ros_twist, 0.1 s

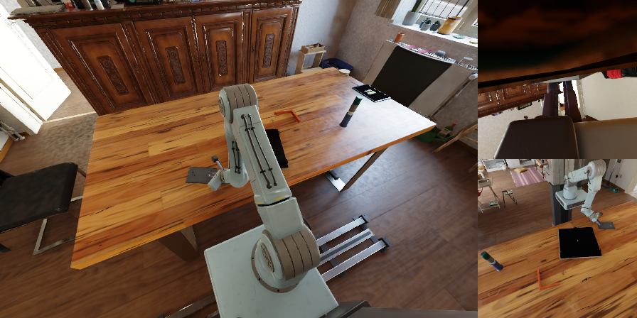R 515 86 17, 65 48 -59, -59 80 -1, 8. Base. Camera 11 155 737, 59 -25 -77, -39 -92 0

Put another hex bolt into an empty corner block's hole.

twist: {linear: {x: -0.004, y: 0.002, z: 0.010}, angular: {x: 0.00, y: 0.00, z: 0.00}}
gripper: {position: 0.000}
cmd_vel: {linear: {x: 0.000, y: 0.000}, angular: {z: 0.00}}
